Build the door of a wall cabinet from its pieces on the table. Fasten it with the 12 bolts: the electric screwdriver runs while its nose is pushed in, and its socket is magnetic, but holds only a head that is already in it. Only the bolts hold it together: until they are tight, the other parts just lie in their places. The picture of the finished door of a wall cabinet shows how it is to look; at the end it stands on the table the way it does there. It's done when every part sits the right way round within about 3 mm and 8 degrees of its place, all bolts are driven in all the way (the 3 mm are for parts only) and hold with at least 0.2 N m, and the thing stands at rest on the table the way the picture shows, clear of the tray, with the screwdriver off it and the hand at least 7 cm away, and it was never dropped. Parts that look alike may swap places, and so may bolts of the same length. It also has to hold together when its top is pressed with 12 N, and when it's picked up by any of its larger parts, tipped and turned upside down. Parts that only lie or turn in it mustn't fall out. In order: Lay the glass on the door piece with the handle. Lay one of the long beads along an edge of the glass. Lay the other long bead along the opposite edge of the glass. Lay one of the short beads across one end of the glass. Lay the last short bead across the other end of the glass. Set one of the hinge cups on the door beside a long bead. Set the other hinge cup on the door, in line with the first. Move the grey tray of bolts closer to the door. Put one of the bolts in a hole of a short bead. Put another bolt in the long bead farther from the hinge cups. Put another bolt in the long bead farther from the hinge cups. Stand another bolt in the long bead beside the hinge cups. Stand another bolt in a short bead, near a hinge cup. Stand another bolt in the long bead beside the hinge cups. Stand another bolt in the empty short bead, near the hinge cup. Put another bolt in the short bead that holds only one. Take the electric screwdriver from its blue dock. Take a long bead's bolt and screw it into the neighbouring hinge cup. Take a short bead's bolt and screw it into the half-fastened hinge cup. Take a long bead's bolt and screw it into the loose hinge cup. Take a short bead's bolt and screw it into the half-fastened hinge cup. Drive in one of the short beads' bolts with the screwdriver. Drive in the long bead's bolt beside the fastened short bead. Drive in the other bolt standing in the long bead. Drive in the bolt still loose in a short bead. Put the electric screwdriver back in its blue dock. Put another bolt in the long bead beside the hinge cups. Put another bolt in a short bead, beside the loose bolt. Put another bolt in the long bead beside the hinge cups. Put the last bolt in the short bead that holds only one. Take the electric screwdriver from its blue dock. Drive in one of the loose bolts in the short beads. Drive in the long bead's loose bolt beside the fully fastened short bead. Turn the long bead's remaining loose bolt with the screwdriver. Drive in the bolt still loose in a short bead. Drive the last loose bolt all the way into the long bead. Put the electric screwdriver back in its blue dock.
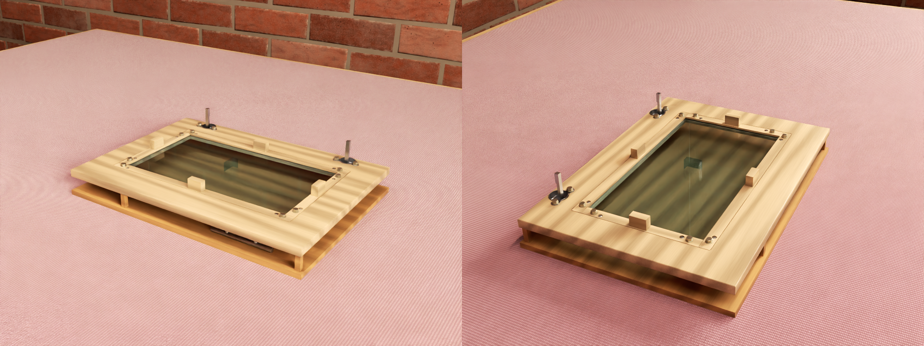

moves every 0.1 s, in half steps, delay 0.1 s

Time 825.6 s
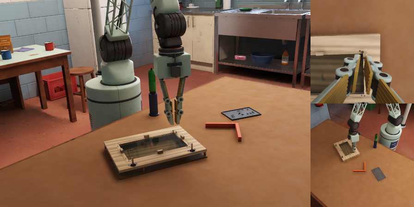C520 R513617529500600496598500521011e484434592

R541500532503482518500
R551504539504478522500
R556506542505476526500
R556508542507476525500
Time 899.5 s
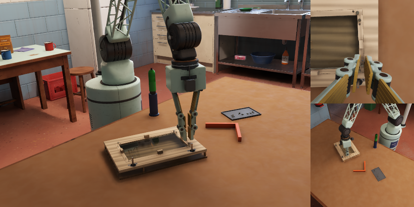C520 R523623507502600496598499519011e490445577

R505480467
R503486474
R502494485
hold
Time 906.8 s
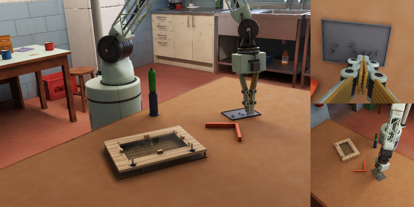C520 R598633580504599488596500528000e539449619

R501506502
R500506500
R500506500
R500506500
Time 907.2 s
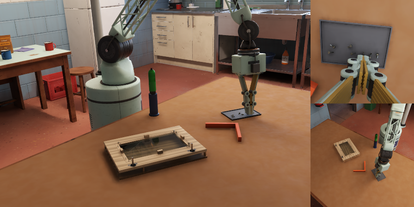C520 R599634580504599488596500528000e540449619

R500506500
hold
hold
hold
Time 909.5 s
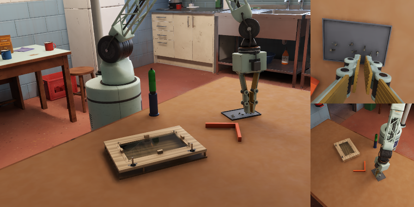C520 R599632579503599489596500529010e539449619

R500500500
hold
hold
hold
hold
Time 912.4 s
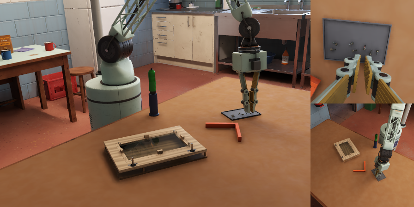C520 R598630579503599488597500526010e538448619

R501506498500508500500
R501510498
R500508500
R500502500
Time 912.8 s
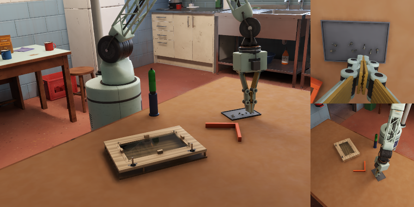C520 R598631578502599488598500522000e539449619

hold
hold
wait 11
R499500504
R498502509
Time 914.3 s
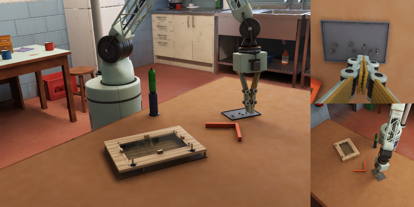C520 R598632579502599488598500522000e539449619

R498504515
R495506520
R495506518
R496506509
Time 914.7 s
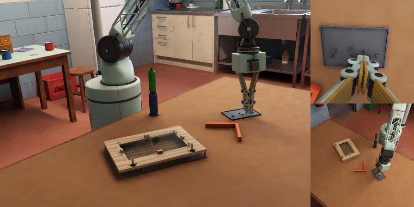C520 R598633582502599488598500522000e540448620

R501506502
R502506499
R501504498
R499504498
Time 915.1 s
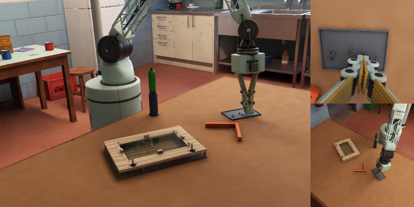C520 R598634582502599488598500522000e541449620

hold
hold
hold
hold
R500502500
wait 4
R499502502
R499500504
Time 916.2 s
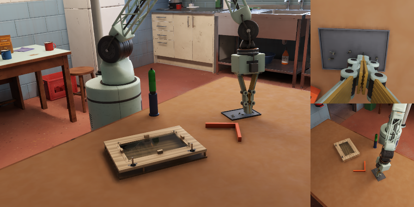C520 R598634582502599488598500522000e540449620

R499500504
R499498502
R498496501
R499494498500502500510
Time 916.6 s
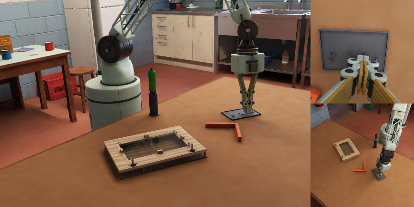C520 R597634583502599488598500522000e540449621

R502494491
R502492485
R503492482
R506494486
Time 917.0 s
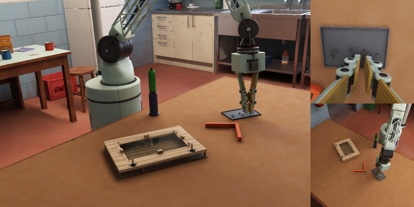C520 R598632581502599488598500521010e539448620

R505498490
hold
hold
hold
hold
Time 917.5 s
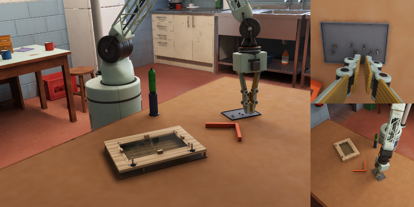C520 R598632579502599488598500521010e539449619

hold
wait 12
R500492500502500499500
R501482502504500499500
R500460500510500499500
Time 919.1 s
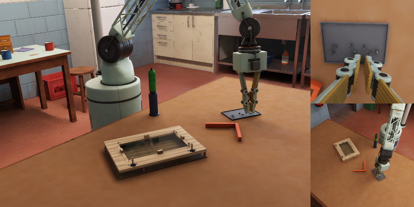C520 R598630579503599489598500521010e538447619

R501442498517502501500
R501428496526502503500
R502428499535502504500
R502434501538504503500
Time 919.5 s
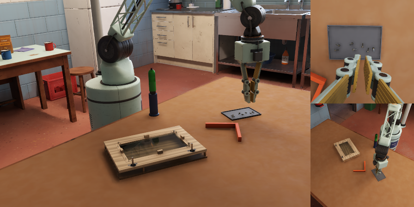C520 R598616579501600505598498519010e530443616

R506440505541504505500
R507448504541502505500
R508460500541502505500
R504472501541504505500
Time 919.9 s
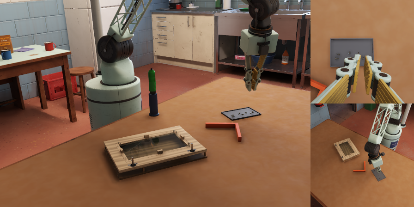C520 R600605580499596529599496517010e528445610

R504482499541504505500
R504494499541504505500
R504502499541502505500
R502510499539502505500
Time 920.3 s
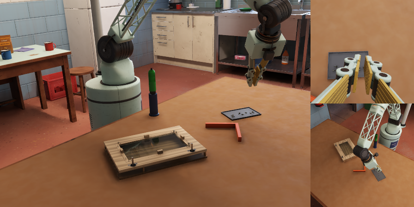C520 R601602580497583556599495513010e533457593

R501520498539504505500
R499532498541504505500
R501542498541502505500
R502552499541502505500
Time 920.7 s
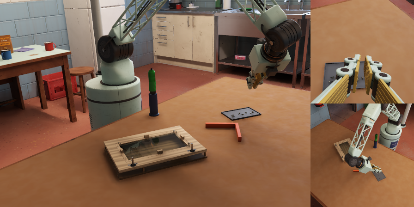C520 R601606580496568573599496510010e538469582

R502560499539504505500
R501570498539504505500
R501576498537502506500
R504576499530502504500
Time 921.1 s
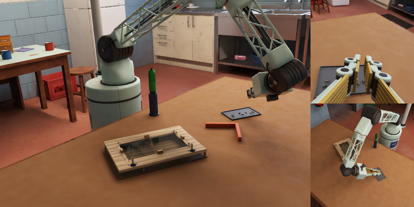C520 R602619579494546589600498508010e546493566

R502566499521502502500
R500548500511502501500
R498532501
R498514501500502500500
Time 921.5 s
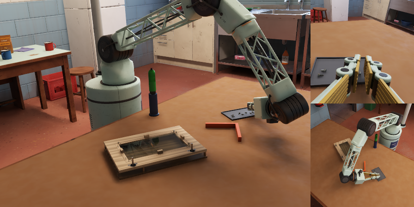C520 R602632579493533594600499507010e552514558

R500506500
hold
hold
hold
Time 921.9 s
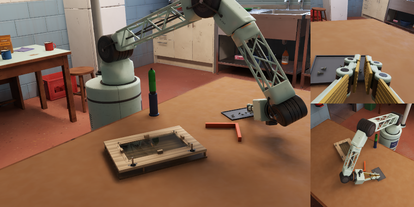C520 R602633579494533594600499507010e552516557

hold
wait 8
R499502502
R499506502
R501510502
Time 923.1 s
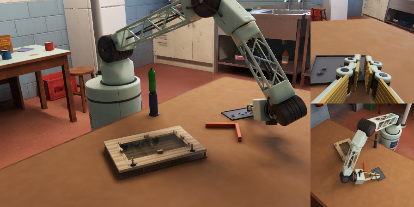C520 R602633579494534594600499507010e552516557

R501514502
R501514504
R499510502
R498508501
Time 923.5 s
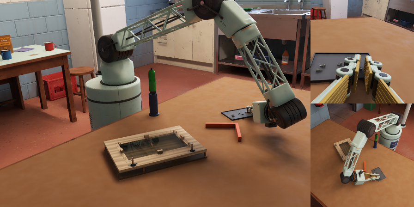C520 R602636580494533594600499507010e553517557

R499506498
R500504500
R500502500
hold
hold
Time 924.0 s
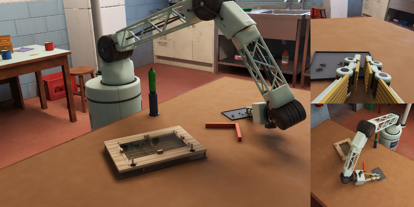C520 R602637580494533594600499507010e553518556

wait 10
R501500502
hold
hold
hold
hold
R502500499500500500495
R500500500500500500495
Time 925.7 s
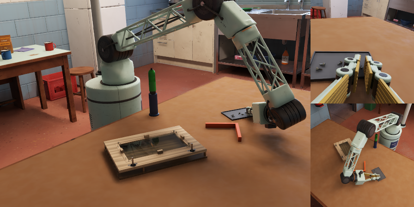C520 R602637580494534594600499507010e553518557

R500500500500500500490
hold
hold
hold
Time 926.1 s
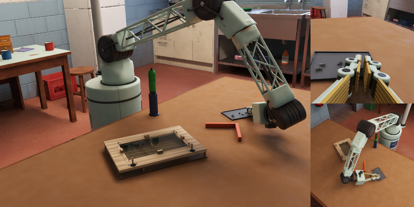C520 R602637580494534594600499507006e553518557

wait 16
R500498500
R500490500
R494482495498500501500
R480470483494500502500
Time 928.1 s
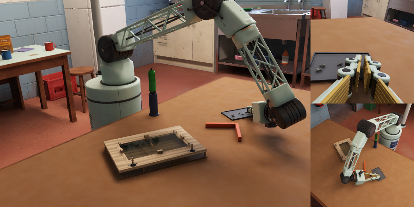C520 R602635580494534594600499507006e553517557

R464464469490502501500
R445468456484502503500
R432476445480500504500
R426482440478498504500
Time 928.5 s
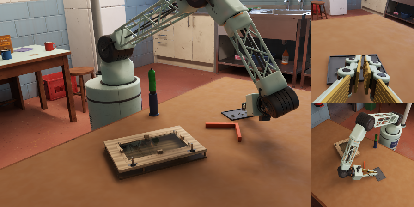C520 R591628571496543590600500504006e542503555

R424482441476498505500
R425482443476500505500
R425480443476500505500
R426482440477498507500
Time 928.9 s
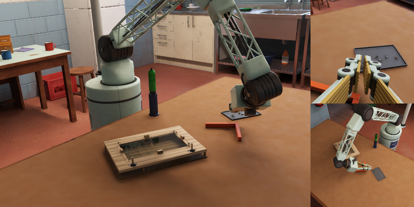C520 R574624559498556583600503501006e529490554

R426484438475498507500
R426484438476500505500
R424482441476500505500
R424484439476500505500
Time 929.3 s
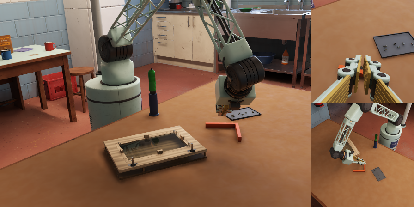C520 R558621546498568573600505498006e516478555

R426486438474500505500
R426490438476500505500
R429492442476502505500
R431492441476502505500
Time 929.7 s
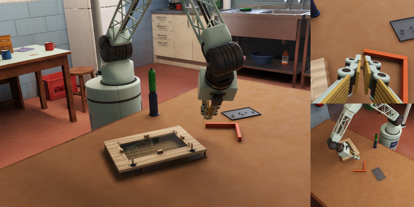C520 R544619534498578563600506495006e507471556

R432492445476502505500
R430492445476502505500
R425492445476502505500
R422494439474502505500
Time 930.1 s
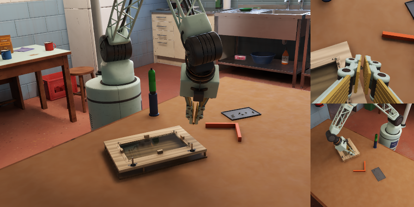C520 R529617523499586550599507491006e496463558

R423498437474504505500
R426498440476504505500
R427496444476502503500
R427496442476502503500
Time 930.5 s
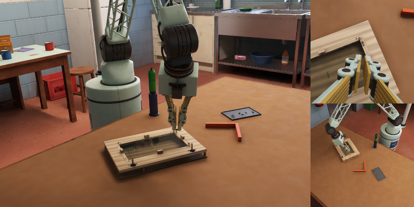C520 R512616510499593536599507486006e486457561

R423496437476504503500
R424498433476506503500
R427500434476504503500
R428502438476504503500
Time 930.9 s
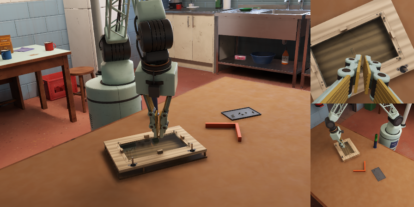C520 R494616495500598520598504481006e473451562

R429504442476504503500
R429504442475504501500
R431506443476504503500
R436512452480504502500
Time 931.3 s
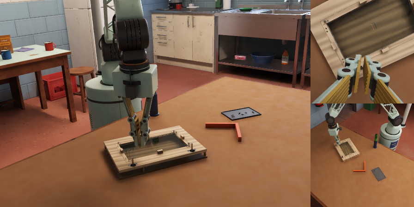C520 R481616484501600506598501478006e466450563

R449516463484504503500
R471518479488502501500
R491514492
R499508498497500503500
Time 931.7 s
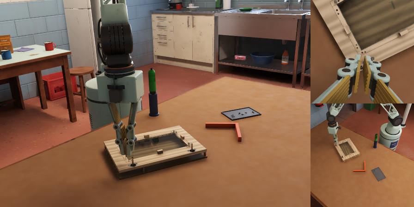C520 R472620478501600497597498476006e460450562

hold
hold
hold
R500500500
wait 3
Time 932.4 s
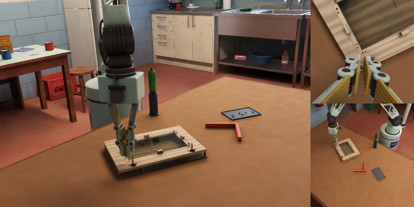C520 R472620478500600496597499476006e461450562

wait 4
R502502506
R503504518
R506508527
R507512531
R505518524
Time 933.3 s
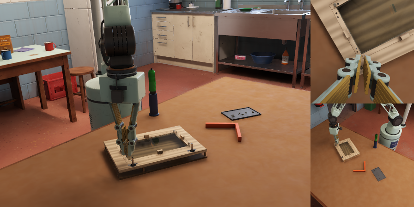C520 R473622482500600496597499476006e462448564

R500524515
R499524504
R499516502
R500510500
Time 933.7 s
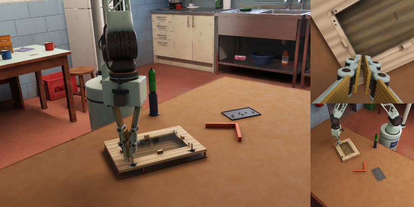C520 R473626484500600496597499476006e462450562

R500508500
R502506499
R502508499
hold
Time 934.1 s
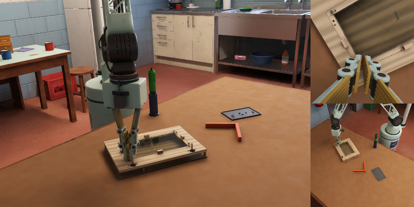C520 R473627484499600496597500476006e463450562

hold
hold
hold
hold
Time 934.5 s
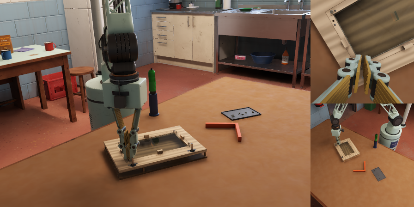C520 R473627484499600496597500476006e463450562

hold
hold
R502506499
R502504499
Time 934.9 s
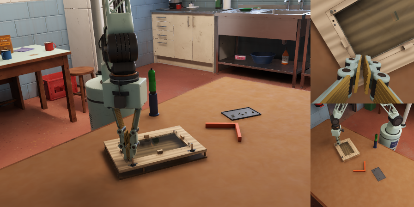C520 R473627484499600496597500476006e463450562

R502502499
R501502502
R501502502
R502500499
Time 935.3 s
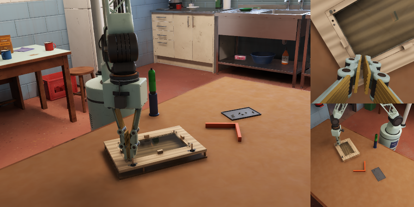C520 R473627484500600496597499476006e463450562

hold
R501500498
hold
R498502499
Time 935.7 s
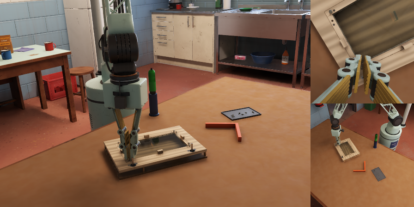C520 R473627484500600496597499476006e463451561

hold
R496500501
hold
R499500502
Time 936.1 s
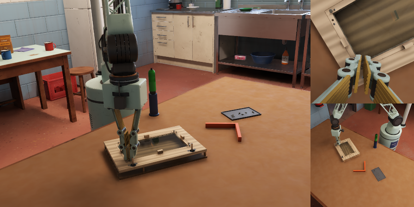C520 R473627484500600496597499476006e462451561

R501504502
R500506500
hold
hold
